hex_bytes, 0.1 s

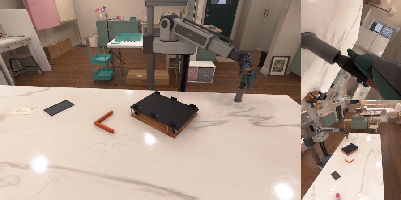R 537 426 896, -80 29 -52, 56 8 -82, 0, tips 65 96 79, 21 41 86, 5 33 79, -11 31 73, -28 39 72. Base. Camera 573, 0 52 86, 100 1 0

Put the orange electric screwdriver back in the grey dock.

8057F87F4800800800FFF800800800800800800800800800800800800800800800800800800
